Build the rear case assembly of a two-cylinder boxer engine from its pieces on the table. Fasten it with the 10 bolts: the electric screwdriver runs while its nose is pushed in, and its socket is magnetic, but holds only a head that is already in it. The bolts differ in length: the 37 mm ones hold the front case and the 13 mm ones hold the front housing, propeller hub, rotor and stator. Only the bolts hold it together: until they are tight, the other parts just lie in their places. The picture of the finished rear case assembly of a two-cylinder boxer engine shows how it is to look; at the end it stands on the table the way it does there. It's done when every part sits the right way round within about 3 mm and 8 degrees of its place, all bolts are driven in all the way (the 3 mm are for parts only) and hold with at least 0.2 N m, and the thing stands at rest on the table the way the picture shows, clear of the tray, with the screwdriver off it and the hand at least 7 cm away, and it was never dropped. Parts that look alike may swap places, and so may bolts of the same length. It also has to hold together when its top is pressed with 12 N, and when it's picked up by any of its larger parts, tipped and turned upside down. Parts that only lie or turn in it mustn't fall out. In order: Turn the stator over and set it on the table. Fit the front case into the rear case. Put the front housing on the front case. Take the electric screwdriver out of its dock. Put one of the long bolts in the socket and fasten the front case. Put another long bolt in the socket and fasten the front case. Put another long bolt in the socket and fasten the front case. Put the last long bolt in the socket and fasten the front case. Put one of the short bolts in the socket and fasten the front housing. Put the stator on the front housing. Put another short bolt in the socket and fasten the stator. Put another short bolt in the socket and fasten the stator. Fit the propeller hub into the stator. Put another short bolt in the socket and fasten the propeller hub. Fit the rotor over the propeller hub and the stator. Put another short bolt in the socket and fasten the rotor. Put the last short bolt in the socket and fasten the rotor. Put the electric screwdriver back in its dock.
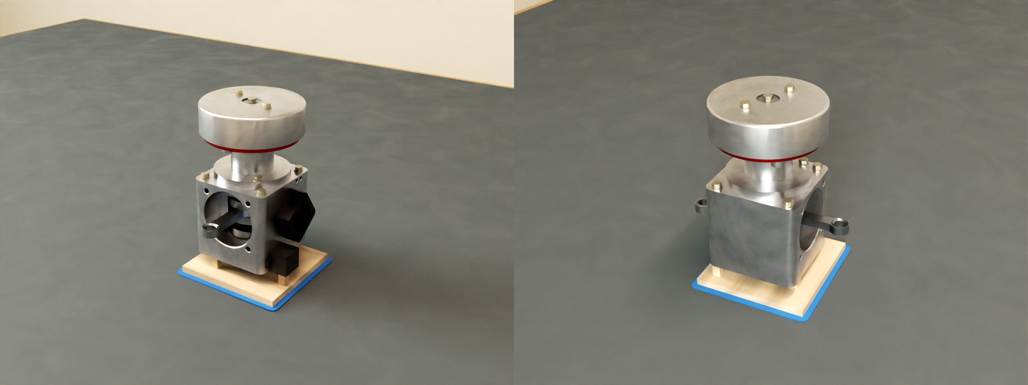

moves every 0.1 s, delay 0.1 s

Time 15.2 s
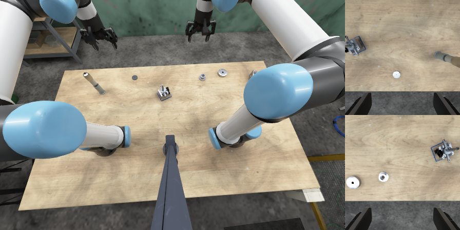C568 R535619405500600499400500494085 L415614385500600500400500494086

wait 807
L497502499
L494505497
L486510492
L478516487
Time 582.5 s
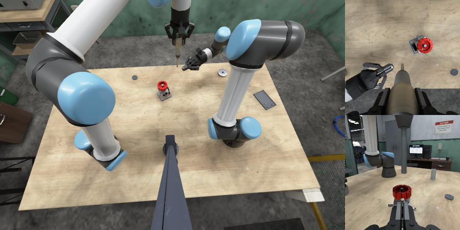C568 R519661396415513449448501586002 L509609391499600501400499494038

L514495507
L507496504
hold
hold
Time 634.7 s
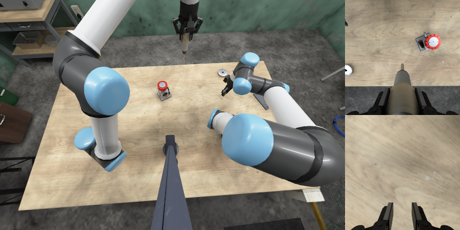C568 R592682361498600500420498440027 L516607396500600500400500494038

R545506496500528499500
R546507495500529499497
R547508495499530499500
R548508495499530499497
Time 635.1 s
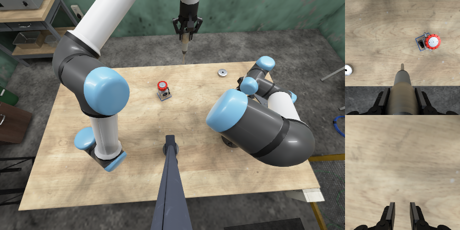C568 R612685359498600501402498480022 L516607396500600501400500494038

R547508495499529499500
R547508495499529499497
R546507495500528498500
R546507496500528498497
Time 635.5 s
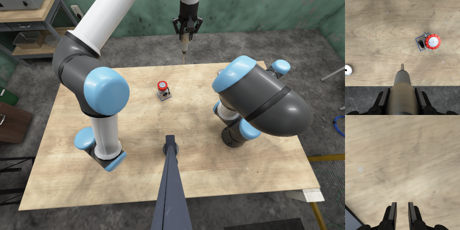C568 R632689357498600501403498524017 L516607396500600501400500494038

R546507496499529499500
R547507495499530499496
R547507495500530499500
R545508495500528499500
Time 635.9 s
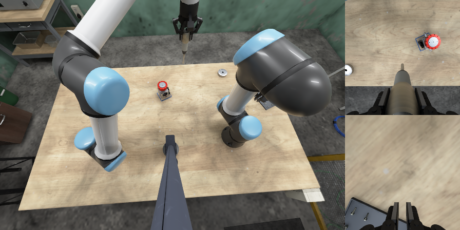C568 R652692354498600500423498564011 L516607396500600501400500494038

R542507496500525499500
R533506497500520499500
R522504498500513499500
R513502499500507499503
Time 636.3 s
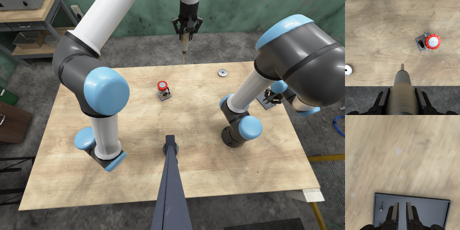C568 R668695353498600501450498587011 L516607396500600501400500494038

R506500500500503499503
R501500500499501499495
hold
hold
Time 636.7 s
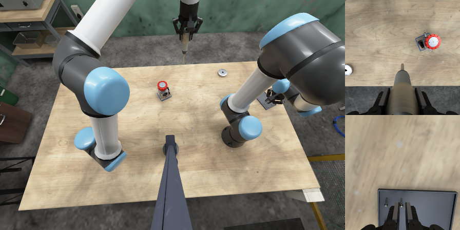C568 R670695352499600500454500589008 L516607396500600501400500494038

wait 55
R500501500
R500504500500502500500
R500509499500503500500
R500512499500504500500
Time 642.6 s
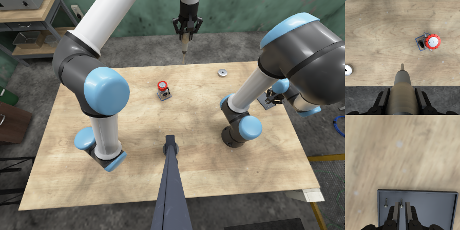C568 R670696352499600500455500589008 L516607396500600501400500494038

R500513499501504500500
R500510499
R500507500
R500505500
